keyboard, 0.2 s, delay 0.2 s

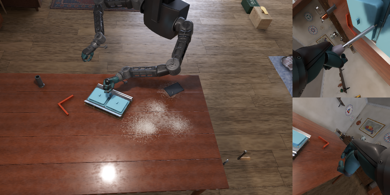R -384 1273 1276, -28 91 -32, -59 -42 -68, 3, tips 17 34 107, 18 60 108, 7 43 74, -10 41 66. L -187 1232 943, -17 6 -98, 98 -5 -18, 0, tips 36 -62 104, 20 -34 72, 5 -33 71, -9 -30 66. Base. Camera 1419, 6 80 59, 100 -8 0

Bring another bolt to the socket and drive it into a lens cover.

R> x1 L> f3 w1
